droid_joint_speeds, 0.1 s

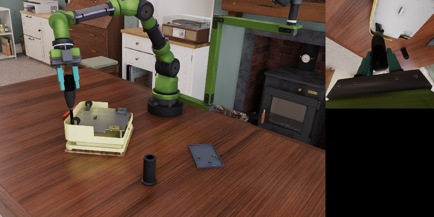R joints -4 30 -22 73 7 93 -117, 504 -5 998, 14 36 -92, -92 39 1, 37. Camera 1057 870 1362, -70 -59 -40, -66 75 5

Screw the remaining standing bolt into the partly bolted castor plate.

[0.02, -0.03, 0.01, -0.16, -0.12, 0.20, 0.01, 0.71]
